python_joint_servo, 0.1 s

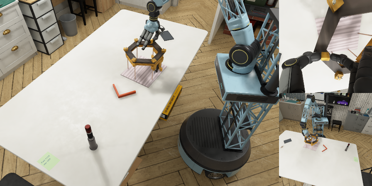R joints 36 31 7 107 -1 42 -81, 613 -314 206, 3 4 -100, 63 77 5, 26, tips 0 -25 158, 30 121 160, 0 24 160, -30 119 162. Torso joints 505. Base. Camera 569 1095 1154, 6 -68 -73, -100 -10 0
arm.servo_j([0.630, 0.535, 0.117, 1.868, -0.013, 0.734, -1.405])
arm.gripper.move(0.026)
arm.move_thumb(0.000, -0.025, 0.158)
arm.move_index(0.030, 0.121, 0.160)
arm.move_middle(0.000, 0.024, 0.160)
arm.move_ring(-0.030, 0.119, 0.162)
torso.move(0.505)
base.move(0.000, 0.000, 0.000)

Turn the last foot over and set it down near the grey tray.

arm.gripper.move(0.020)
arm.move_thumb(0.000, -0.024, 0.158)
arm.move_index(0.030, 0.124, 0.157)
arm.move_middle(0.000, 0.019, 0.160)
arm.move_ring(-0.030, 0.124, 0.157)
